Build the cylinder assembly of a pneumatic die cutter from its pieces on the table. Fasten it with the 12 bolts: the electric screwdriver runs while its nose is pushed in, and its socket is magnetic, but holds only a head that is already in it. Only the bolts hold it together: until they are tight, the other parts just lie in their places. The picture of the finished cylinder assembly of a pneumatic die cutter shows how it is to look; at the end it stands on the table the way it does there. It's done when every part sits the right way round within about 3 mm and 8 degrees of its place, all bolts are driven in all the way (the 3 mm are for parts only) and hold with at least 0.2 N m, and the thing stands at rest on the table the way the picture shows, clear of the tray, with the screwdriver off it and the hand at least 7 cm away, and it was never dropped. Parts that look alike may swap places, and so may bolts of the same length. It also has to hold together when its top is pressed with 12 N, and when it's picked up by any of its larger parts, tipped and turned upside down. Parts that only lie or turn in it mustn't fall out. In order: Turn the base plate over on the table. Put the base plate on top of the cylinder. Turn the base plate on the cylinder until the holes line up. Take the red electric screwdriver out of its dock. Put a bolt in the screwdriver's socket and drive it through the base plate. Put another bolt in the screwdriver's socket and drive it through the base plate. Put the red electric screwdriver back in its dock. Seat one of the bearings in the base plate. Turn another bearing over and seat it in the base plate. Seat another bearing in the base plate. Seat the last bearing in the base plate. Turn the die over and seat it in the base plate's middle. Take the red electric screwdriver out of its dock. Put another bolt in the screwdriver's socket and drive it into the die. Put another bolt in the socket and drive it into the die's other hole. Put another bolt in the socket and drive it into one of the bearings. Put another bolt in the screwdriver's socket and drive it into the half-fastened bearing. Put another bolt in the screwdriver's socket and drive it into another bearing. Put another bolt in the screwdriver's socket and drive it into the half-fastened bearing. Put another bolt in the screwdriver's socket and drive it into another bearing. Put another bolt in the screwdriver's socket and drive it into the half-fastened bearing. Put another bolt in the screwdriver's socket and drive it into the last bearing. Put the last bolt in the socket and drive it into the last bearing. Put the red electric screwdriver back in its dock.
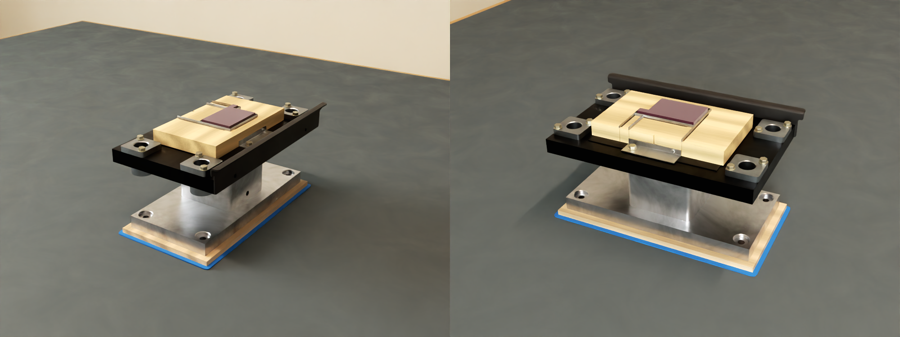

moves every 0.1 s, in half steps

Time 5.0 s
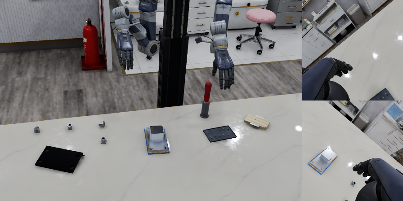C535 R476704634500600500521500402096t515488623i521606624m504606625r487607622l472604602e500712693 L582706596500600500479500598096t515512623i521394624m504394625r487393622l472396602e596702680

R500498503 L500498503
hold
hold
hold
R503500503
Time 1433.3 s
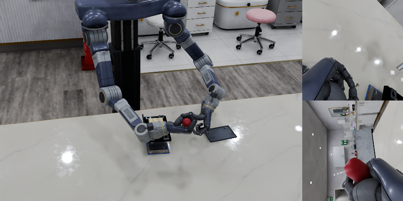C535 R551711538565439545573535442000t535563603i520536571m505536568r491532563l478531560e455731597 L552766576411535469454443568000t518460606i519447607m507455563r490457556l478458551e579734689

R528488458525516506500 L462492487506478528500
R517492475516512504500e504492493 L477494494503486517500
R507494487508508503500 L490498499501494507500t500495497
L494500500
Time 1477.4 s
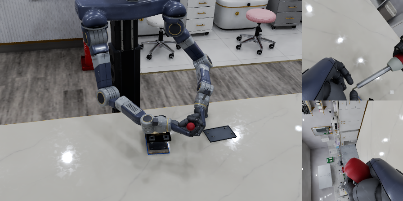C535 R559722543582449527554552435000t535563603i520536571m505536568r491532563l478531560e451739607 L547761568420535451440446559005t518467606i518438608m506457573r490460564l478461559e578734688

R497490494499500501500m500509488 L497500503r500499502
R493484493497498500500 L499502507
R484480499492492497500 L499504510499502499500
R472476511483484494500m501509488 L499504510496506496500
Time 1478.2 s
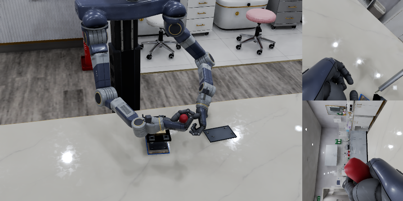C535 R547715551567452557574531440000t535563603i520536571m506536568r491532563l478531560e449737603 L548762570418542460444459572005t518468606i518438608m506457574r490460566l479461560e582731689

R435466559458460483500 L504482493477538466500e538468479
R435468562458460483500 L506482494477538466500
R443476562458462486500e489482472 L504482496477538466500
R457490562459468490500l500509490 L501482496477538466500
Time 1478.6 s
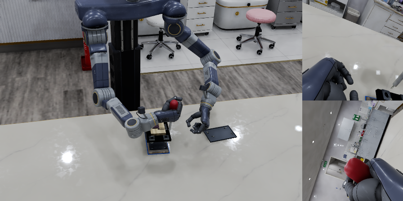C535 R533710564541468585591505458000t535563603i520536571m506536568r491532563l478531560e447734598 L550759569421556475460485591005t518468606i518438608m506457574r490460566l479461560e588726685

R476508555462478493500 L501482493476538465500
R491526545467484496500 L503482494476540465500
R499532533476490499500m500509488 L504482496476540465500
R500530517487496499500 L503482494476540465500
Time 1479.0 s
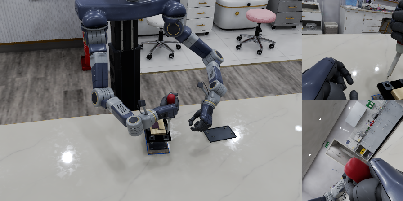C535 R530715574530487595595494470000t535563603i520536571m506536568r491533563l478532560e446734597 L551756568433572485488509599005t518468606i518438608m506457574r490460566l479461560e590723680

R500524508493498499500 L503484494476540465500e511482472
R499516504r500511491l500509489 L501484496477538466500
R497508503497500500500 L503484497477536466500
L500486497476538465500
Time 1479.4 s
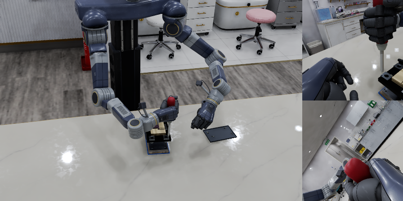C535 R530719575529489595595492470000t535563603i520536571m506536568r491532563l478531560e447734598 L553753567450586488521525594005t518468606i518438608m506457574r490460566l479461560e593720674

Ri501510483 L500484497476540465500
R499498501 L501484496476540465500e511476472
Rr499511492 L501486496477536466500
L499488499482532470500
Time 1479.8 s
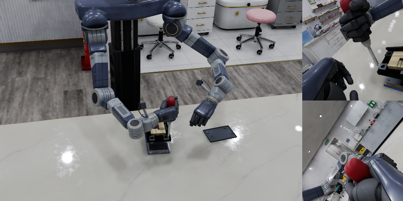C535 R530720575529490595595492470000t535563603i519536571m506536568r491532563l478531560e447734598 L554750566470594484555531578005t518468606i518438608m506457574r490460566l479461560e595716669

Rm499509488 L500490500486524477500
L499492501492516486500
Ri503510484r498511492 L499494501494510492500
hold
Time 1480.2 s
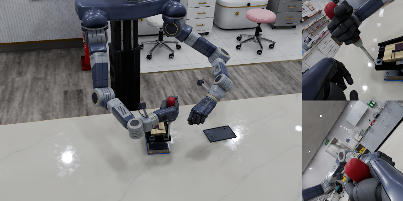C535 R530720575529490595595492470000t535563603i519536571m505536568r491532563l478531560e447734598 L555749565479596480569529567005t518468606i518438608m506457574r490460566l479461560e595714667

hold
hold
Rm500509488
hold
hold
Rm501509488
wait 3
Rl500509488
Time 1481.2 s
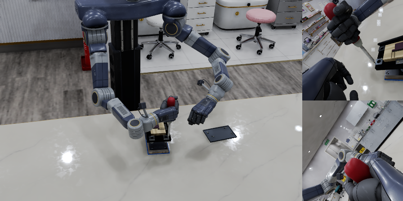C535 R530720575529490595595492470000t535563603i520536571m506536568r490532563l478531560e447734598 L555749565479596480569529567005t518468606i518438608m506457574r490460566l479461560e595714667

Rr499511492
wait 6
Rr500511491
Rm500509489
hold
hold
Rl501509489
Rr499512492
hold
hold
Rm499509488
hold
Rr498511492l500509489
hold
hold
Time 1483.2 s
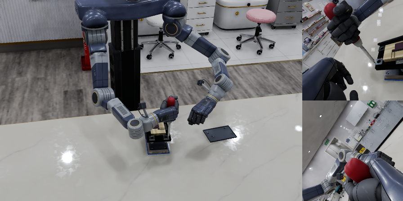C535 R530720575529490595595492470000t535563603i520536571m505536568r490532563l478531560e447734598 L555749565479596480569529567005t518468606i518438608m506457574r490460566l479461560e595714667

hold
Rm500509488
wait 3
Rm501509488
hold
Ri501510483
hold
hold
Rr499512492
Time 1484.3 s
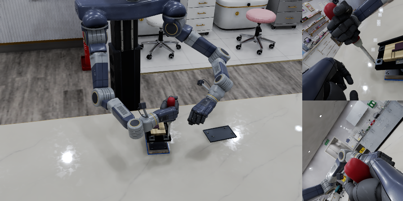C535 R530720575529490595595492470000t535563603i520536571m506536568r491532563l478531560e447734598 L555749565479596480569529567005t518468606i518438608m506457574r490460566l479461560e595714667

hold
Ri503510484
hold
hold
hold
Rm500509488
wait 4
Rr499511491
hold
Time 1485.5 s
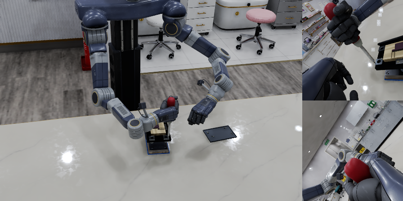C535 R530720575529490595595492470000t535563603i520535571m506536568r491532563l478531560e447734598 L555749565479596480569529567005t518468606i518438608m506457574r490460566l479461560e595714667

hold
hold
Rm499509489
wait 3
Rr499512492
hold
Rm500509488
hold
hold
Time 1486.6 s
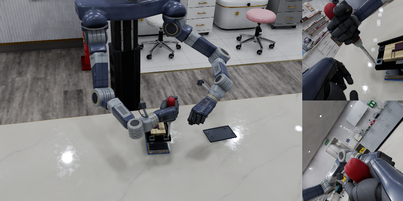C535 R530720575529490595595492470000t535563603i520535571m505536568r491532563l478531560e447734598 L555749565479596480569529567005t518468606i518438608m506457574r490460566l479461560e595714667

Rm501509488
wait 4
R497500503
R499502504
hold
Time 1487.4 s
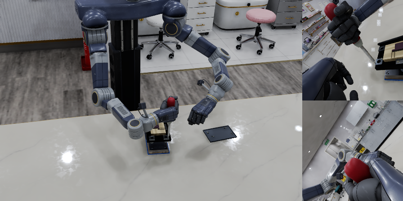C535 R530720575529490595595492470000t535563603i520536571m506536568r491532563l478531560e447734598 L555749565479596480569529567005t518468606i518438608m506457574r490460566l479461560e595714667

R500500503
R500500503
R499500504i501510484m500509488
R499498504
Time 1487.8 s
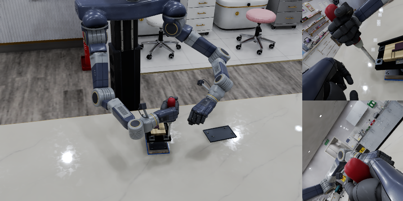C535 R530720575529490595595492470000t535563603i520536571m506536568r491532563l478531560e447734598 L555749565479596480569529567005t518468606i518438608m506457574r490460566l479461560e595714667

R501498504
R501498504
R497498506i502510484
R494498506
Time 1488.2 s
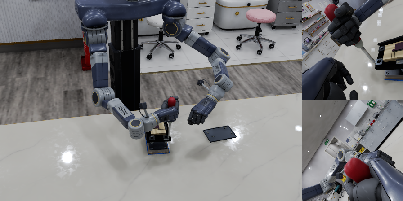C535 R531720576529490595595492470000t535563603i519536571m506536568r491532563l478531560e447734598 L555749565479596480569529567005t518468606i518438608m506457574r490460566l479461560e595714667

R494496503i503510484
R494496500
R494496497
R496498496
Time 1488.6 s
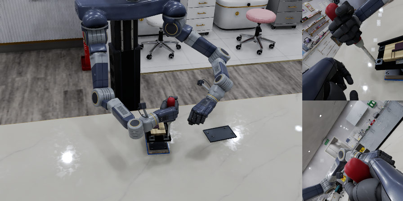C535 R530720576529490595595492470000t535563603i520536571m506536568r491532563l478531560e446734598 L555749565479596480569529567005t518468606i518438608m506457574r490460566l479461560e595714667

R499498496m499509488
R501498499
R503498503
R503498506
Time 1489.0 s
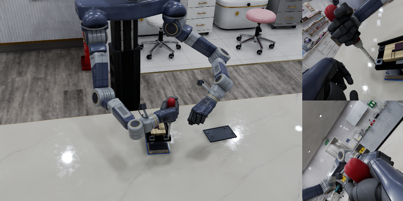C535 R530720575529490595595492470000t535563603i520536571m505536568r491532563l478531560e447734598 L555749565479596480569529567005t518468606i518438608m506457574r490460566l479461560e595714667

R501498507
R499498507
R494498506m500509489
hold
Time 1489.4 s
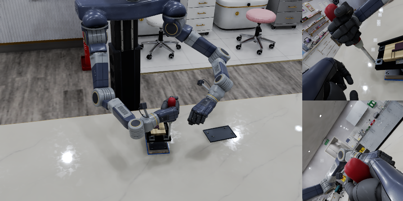C535 R531720576529490595595492470000t535563603i520536571m505536568r491532563l478531560e447734598 L555749565479596480569529567005t518468606i518438608m506457574r490460566l479461560e595714667

R494498503
R496498501
R497498500m501509488
R499500499
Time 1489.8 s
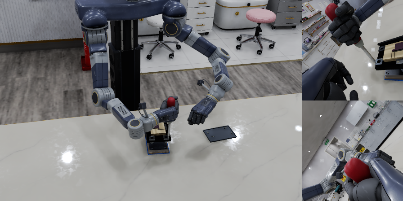C535 R530720576529490595595492470000t535563603i520536571m505536568r491532563l478531560e447734598 L555749565479596480569529567005t518468606i518438608m506457574r490460566l479461560e595714667

R500502500
hold
hold
hold
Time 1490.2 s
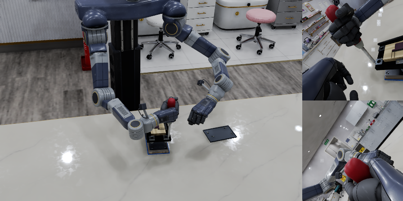C535 R530721575529490595595492470000t535563603i520536571m506536568r491532563l478531560e447734598 L555749565479596480569529567005t518468606i518438608m506457574r490460566l479461560e595714667

hold
hold
Rm500509488
Rl500509490
hold
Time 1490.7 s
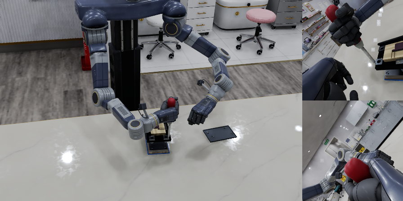C535 R530721575529490595595492470000t535563603i520536571m506536568r491532563l478531560e447734598 L555749565479596480569529567005t518468606i518438608m506457574r490460566l479461560e595714667

hold
hold
hold
hold
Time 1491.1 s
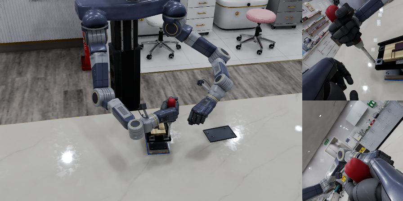C535 R530721575529490595595492470000t535563603i520536571m506536568r491533563l478531560e447734598 L555749565479596480569529567005t518468606i518438608m506457574r490460566l479461560e595714667

hold
hold
hold
hold
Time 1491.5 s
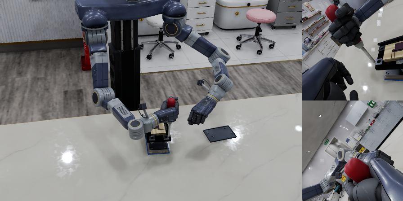C535 R530721575529490595595492470000t535563603i520536571m506536568r491533563l478531560e447734598 L555749565479596480569529567005t518468606i518438608m506457574r490460566l479461560e595714667

Rm499509488r498511491
Rl501509489
Ri501510484
hold
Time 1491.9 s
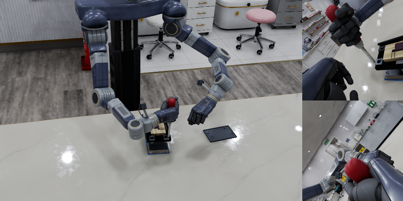C535 R530721575529490595595492470000t535563603i520536571m505536568r490532563l478532560e447734598 L555749565479596480569529567005t518468606i518438608m506457574r490460566l479461560e595714667

Rm500509488l500509489
hold
hold
Ri503510484r499511492
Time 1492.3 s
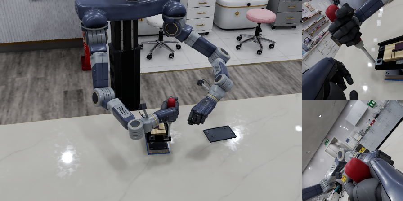C535 R530721575529490595595492470000t535563603i519536571m505536568r490532563l478531560e447734598 L555749565479596480569529567005t518468606i518438608m506457574r490460566l479461560e595714667

hold
Rm501509488
hold
hold
Rr500511492
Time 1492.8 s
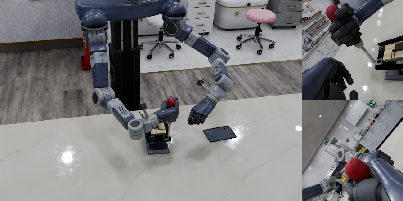C535 R530721575529490595595492470000t535563603i520536571m506536568r490532563l478531560e447734598 L555749565479596480569529567005t518468606i518438608m506457574r490460566l479461560e595714667

hold
hold
hold
hold
